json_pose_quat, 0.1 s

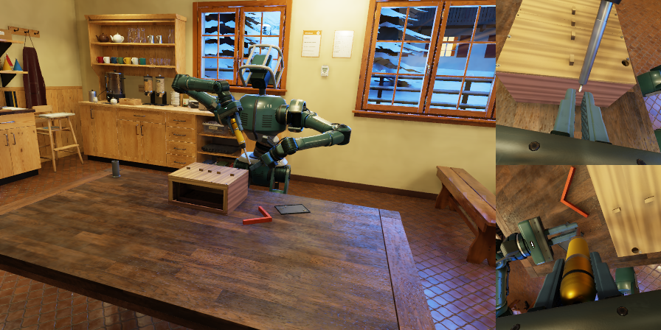R 427 2 1130, 9 44 -89, -19 -87 -45, 31. L 446 97 964, -14 -78 -60, -99 17 0, 9. Base. Camera 1799 502 1369, -92 -29 -27, -32 95 5
{"right": {"position": [0.427, 0.002, 1.130], "rotation": [0.231, -0.967, 0.103, -0.019], "gripper": 0.031}, "left": {"position": [0.446, 0.097, 0.964], "rotation": [0.341, 0.577, -0.685, 0.286], "gripper": 0.009}, "base": [0.000, 0.000, 0.000]}

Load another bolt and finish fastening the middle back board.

{"right": {"position": [0.433, -0.009, 1.140], "rotation": [0.222, -0.969, 0.104, -0.016], "gripper": 0.000}, "left": {"position": [0.446, 0.100, 0.964], "gripper": 0.010}}
